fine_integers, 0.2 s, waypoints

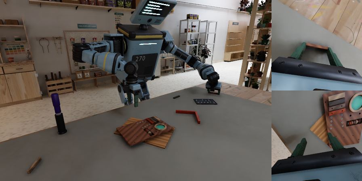R 431 -339 122, 0 1 -100, 100 -6 0, 70. L 462 475 17, -20 59 -79, 95 33 0, 69. Base. Camera 1145 -774 472, -80 51 -31, 55 84 -3
43084,-33938,12218,-22861,-21459,-15,7032,46190,47537,1729,-14806,-20754,-5123,6923,0,0,0

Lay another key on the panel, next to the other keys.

43076,-33939,12222,-22879,-21466,-43,7032,46176,47584,2681,-14798,-20761,-5117,5823,8,-20,0
